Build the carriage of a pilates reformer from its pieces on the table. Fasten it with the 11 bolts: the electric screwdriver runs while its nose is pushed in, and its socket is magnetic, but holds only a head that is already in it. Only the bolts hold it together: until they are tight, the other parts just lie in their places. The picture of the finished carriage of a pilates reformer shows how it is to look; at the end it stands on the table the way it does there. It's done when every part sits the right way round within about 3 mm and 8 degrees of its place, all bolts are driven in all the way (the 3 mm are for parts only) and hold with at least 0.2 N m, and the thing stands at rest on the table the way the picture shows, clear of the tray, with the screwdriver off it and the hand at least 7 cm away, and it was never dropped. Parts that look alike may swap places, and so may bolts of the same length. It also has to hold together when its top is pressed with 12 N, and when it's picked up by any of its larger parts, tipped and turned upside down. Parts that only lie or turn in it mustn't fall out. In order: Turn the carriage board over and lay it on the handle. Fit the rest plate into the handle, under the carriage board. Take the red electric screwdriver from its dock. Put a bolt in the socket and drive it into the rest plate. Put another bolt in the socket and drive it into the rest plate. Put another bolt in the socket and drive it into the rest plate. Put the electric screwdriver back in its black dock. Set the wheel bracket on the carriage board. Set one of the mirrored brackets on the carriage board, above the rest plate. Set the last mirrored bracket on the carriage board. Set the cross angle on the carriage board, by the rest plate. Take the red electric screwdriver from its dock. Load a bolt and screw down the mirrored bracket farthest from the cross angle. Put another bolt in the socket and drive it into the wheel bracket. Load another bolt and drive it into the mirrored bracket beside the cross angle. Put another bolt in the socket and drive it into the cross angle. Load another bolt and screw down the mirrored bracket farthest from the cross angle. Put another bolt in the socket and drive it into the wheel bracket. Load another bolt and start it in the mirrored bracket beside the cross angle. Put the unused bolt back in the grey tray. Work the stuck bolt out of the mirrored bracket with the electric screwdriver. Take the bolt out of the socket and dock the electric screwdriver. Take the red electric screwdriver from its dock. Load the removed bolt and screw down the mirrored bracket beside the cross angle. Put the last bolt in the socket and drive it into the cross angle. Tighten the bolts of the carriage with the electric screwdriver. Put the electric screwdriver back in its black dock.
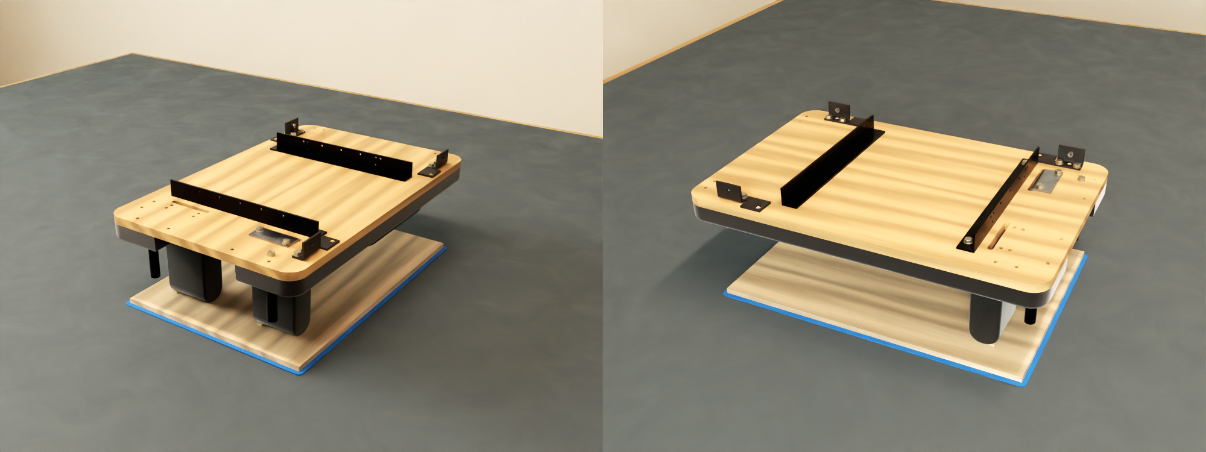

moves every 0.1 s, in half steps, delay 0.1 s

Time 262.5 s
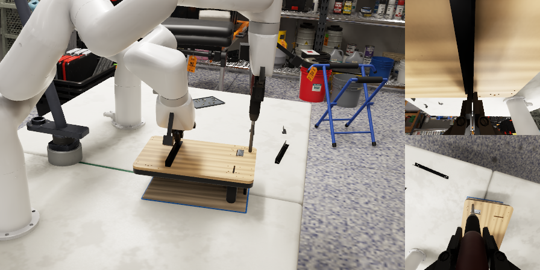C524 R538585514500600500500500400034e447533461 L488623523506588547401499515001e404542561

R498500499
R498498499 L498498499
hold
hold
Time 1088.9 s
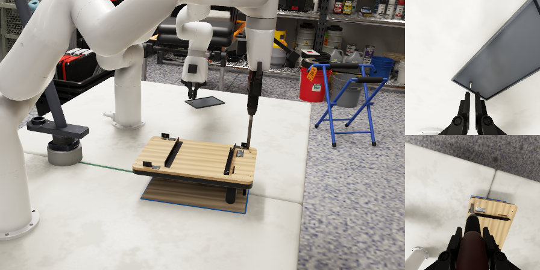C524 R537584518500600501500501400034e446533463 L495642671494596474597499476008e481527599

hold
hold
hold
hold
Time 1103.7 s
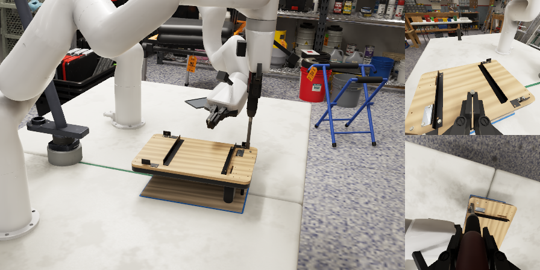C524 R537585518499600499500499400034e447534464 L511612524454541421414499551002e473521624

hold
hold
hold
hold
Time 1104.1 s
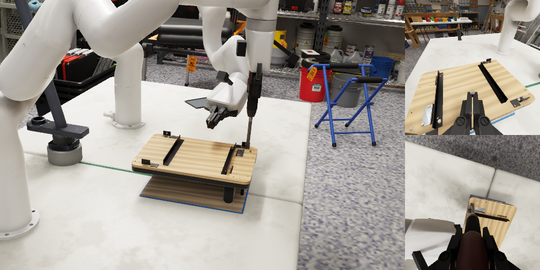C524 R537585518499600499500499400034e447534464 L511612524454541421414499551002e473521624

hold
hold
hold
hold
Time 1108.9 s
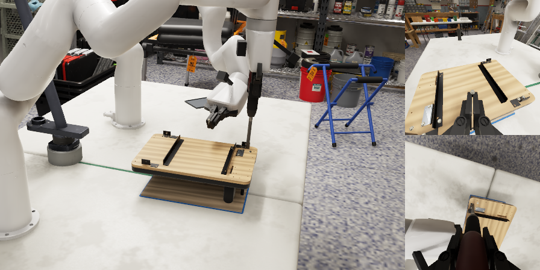C524 R537585518499600499500499400034e447534464 L511612524454541421414499551002e473521624

hold
hold
hold
hold
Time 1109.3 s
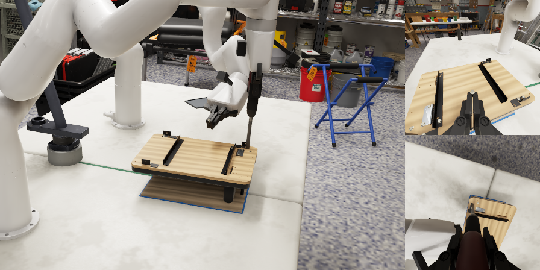C524 R537585518499600499500499400034e447534464 L511612524454541421414499551002e473521624

hold
hold
hold
hold
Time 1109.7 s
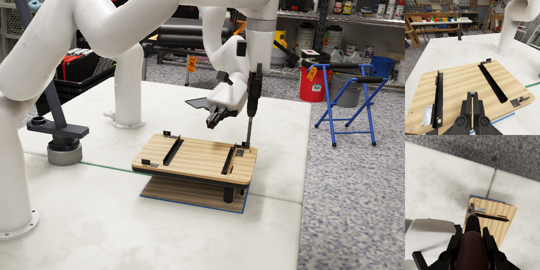C524 R537585518499600499500499400034e447534464 L511612524454541421414499551002e473521624

hold
hold
hold
hold
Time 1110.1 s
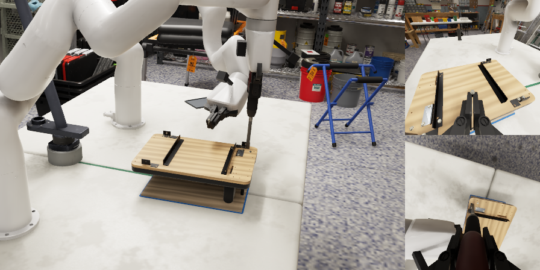C524 R537585518499600499500499400034e447534464 L511612524454541421414499551002e473521624

hold
hold
hold
hold
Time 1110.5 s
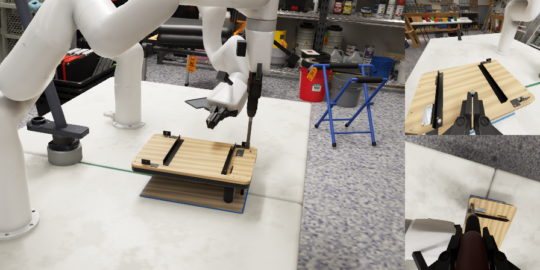C524 R537585518499600499500499400034e447534464 L511612524454541421414499551002e473521624

hold
hold
hold
hold
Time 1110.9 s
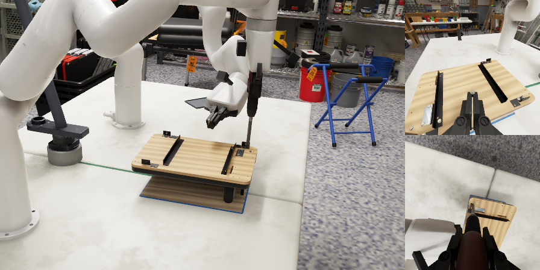C524 R537585518499600499500499400034e447534464 L511612524454541421414499551002e473521624

hold
hold
hold
R498502499
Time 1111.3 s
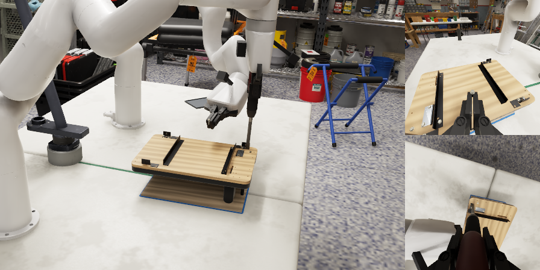C524 R537585518500600500500500400034e447533464 L511612524454541421414499551002e473521624

hold
hold
hold
hold
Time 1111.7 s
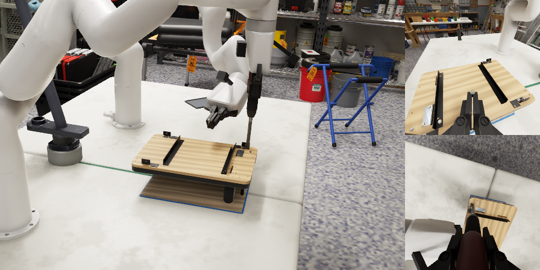C524 R537585518500600500500500400034e447533464 L511612524454541421414499551002e473521624

hold
hold
hold
hold
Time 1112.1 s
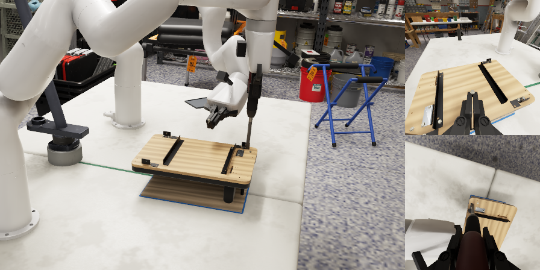C524 R537585518500600500500500400034e447533464 L511612524454541421414499551002e473521624

hold
hold
hold
hold
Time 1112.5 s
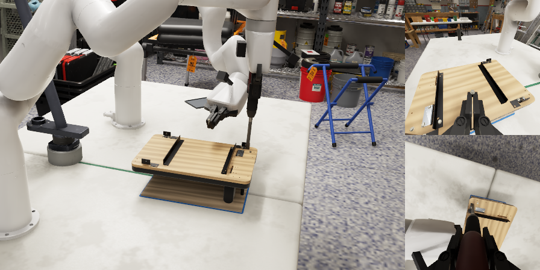C524 R537585518500600500500500400034e447533464 L511612524454541421414499551002e473521624

hold
hold
hold
hold
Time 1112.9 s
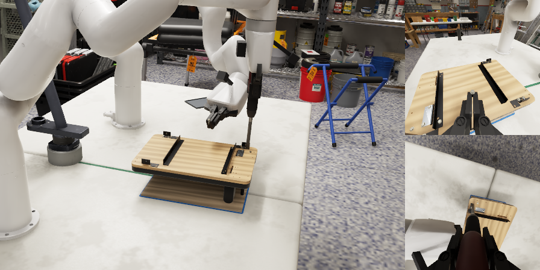C524 R537585518500600500500500400034e447533464 L511612524454541421414499551002e473521624

hold
hold
hold
hold
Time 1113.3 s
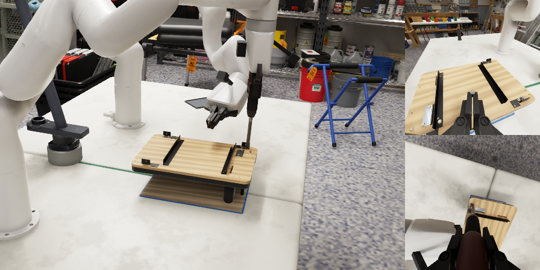C524 R537585518500600500500500400034e447533464 L511612524454541421414499551002e473521624

hold
hold
hold
hold
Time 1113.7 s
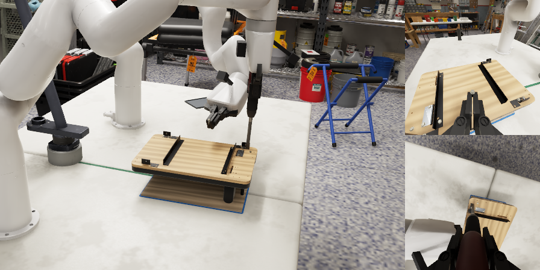C524 R537585518500600500500500400034e447533464 L511612524454541421414499551002e473521624

hold
hold
hold
hold
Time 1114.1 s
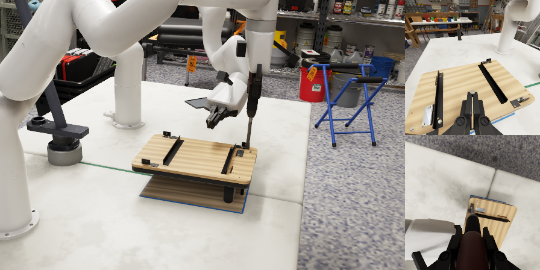C524 R537585518500600500500500400034e447533464 L511612524454541421414499551002e473521624

hold
hold
hold
hold
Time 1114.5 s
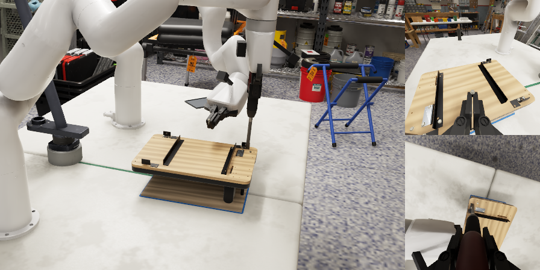C524 R537585518500600500500500400034e447533464 L511612524454541421414499551002e473521624

hold
hold
hold
hold
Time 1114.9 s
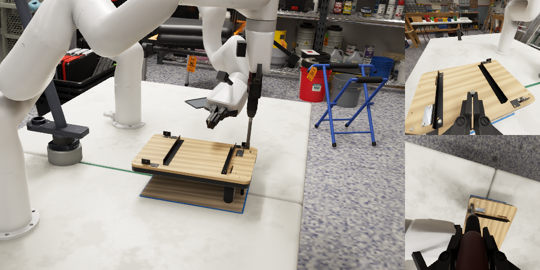C524 R537585518500600500500500400034e447533464 L511612524454541421414499551002e473521624

hold
hold
hold
hold
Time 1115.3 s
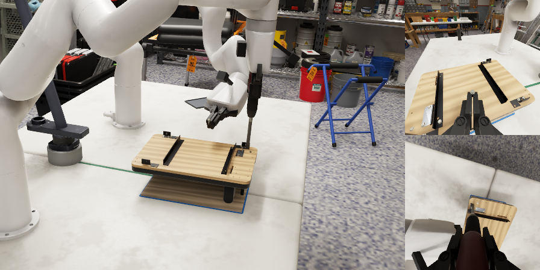C524 R537585518500600500500500400034e447533464 L511612524454541421414499551002e473521624

hold
hold
hold
hold
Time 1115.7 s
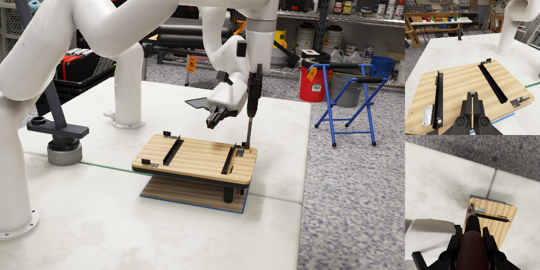C524 R537585518500600500500500400034e447533464 L511612524454541421414499551002e473521624

hold
hold
hold
hold
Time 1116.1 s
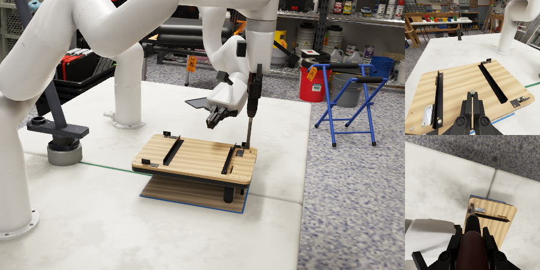C524 R537585518500600500500500400034e447533464 L511612524454541421414499551002e473521624

hold
hold
hold
hold
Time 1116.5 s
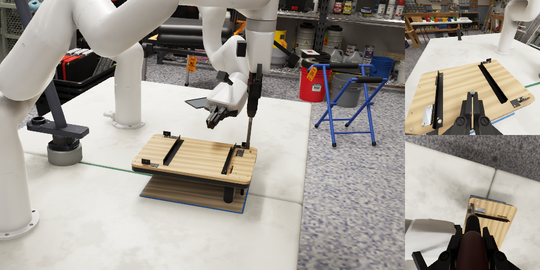C524 R537585518500600500500500400034e447533464 L511612524454541421414499551002e473521624

hold
hold
hold
R501504503
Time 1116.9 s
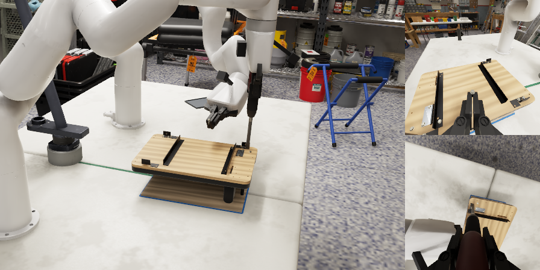C524 R537585518500600500500500400034e447533464 L511612524454541421414499551002e473521624

R504504505
hold
hold
hold
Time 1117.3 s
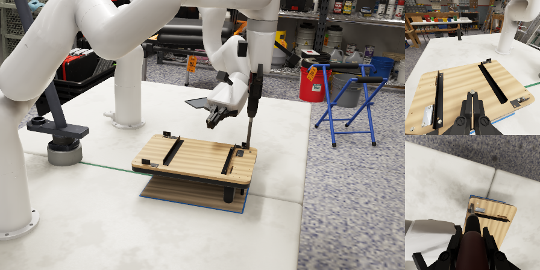C524 R537585518499600499500499400034e448535465 L511612524454541421414499551002e473521624

hold
hold
hold
hold
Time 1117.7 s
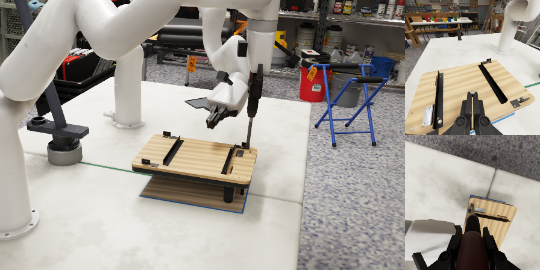C524 R537585518499600499500499400034e448535465 L511612524454541421414499551002e473521624

hold
hold
hold
hold
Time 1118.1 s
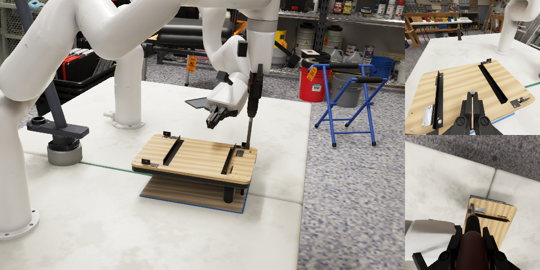C524 R537585518499600499500499400034e448535465 L511612524454541421414499551002e473521624

hold
hold
hold
hold
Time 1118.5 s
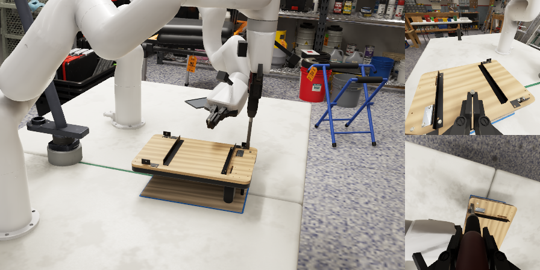C524 R537585518499600499500499400034e448535465 L511612524454541421414499551002e473521624

hold
hold
hold
hold
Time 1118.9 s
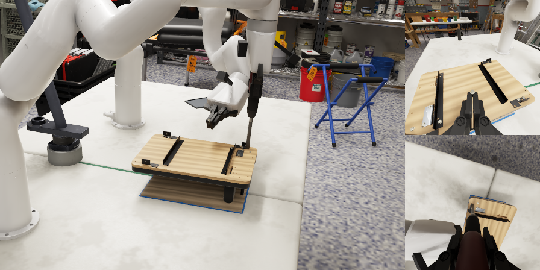C524 R537585518499600499500499400034e448535465 L511612524454541421414499551002e473521624

hold
hold
hold
hold
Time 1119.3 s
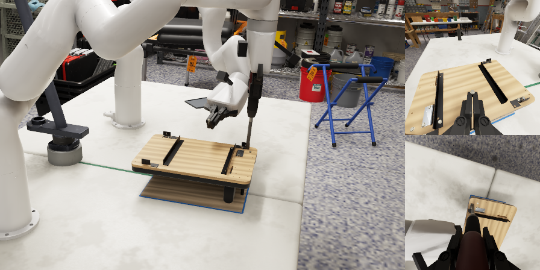C524 R537585518499600499500499400034e448535465 L511612524454541421414499551002e473521624

hold
hold
hold
hold
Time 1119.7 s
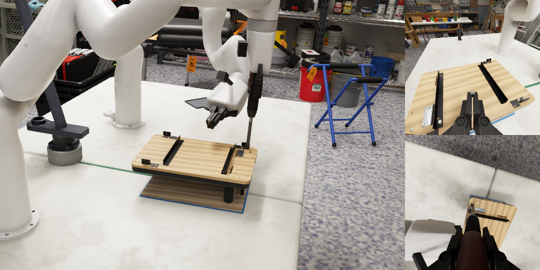C524 R537585518499600499500499400034e448535465 L511612524454541421414499551002e473521624

hold
hold
hold
hold
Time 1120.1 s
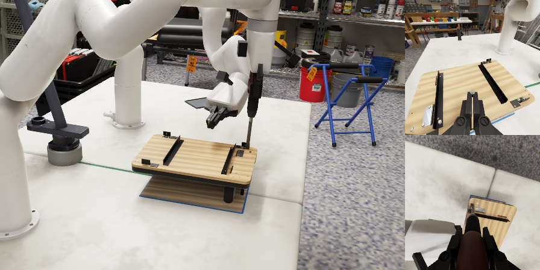C524 R537585518499600499500499400034e448535465 L511612524454541421414499551002e473521624

hold
hold
hold
hold
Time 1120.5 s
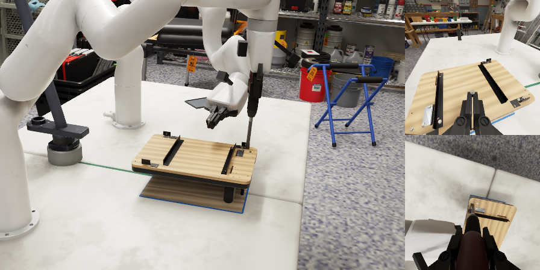C524 R537585518499600499500499400034e448535465 L511612524454541421414499551002e473521624

hold
hold
hold
hold
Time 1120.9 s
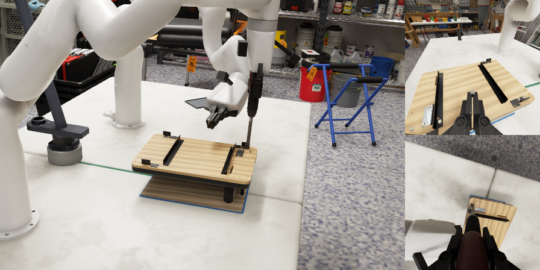C524 R537585518499600499500499400034e448535465 L511612524454541421414499551002e473521624

hold
hold
hold
hold
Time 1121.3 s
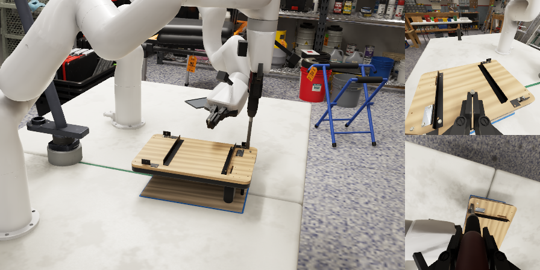C524 R537585518499600499500499400034e448535465 L511612524454541421414499551002e473521624

R502506501
R502508501
R502512501
R502514501
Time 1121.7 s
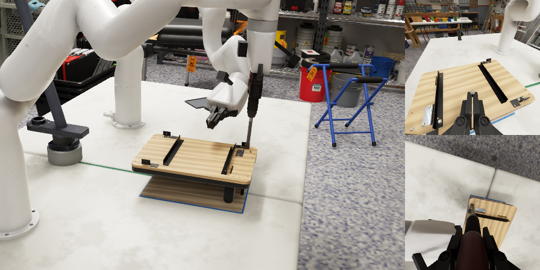C524 R537585518499600499500499400034e448535465 L511612524454541421414499551002e473521624

R502516501
R500516500
R500516500
hold
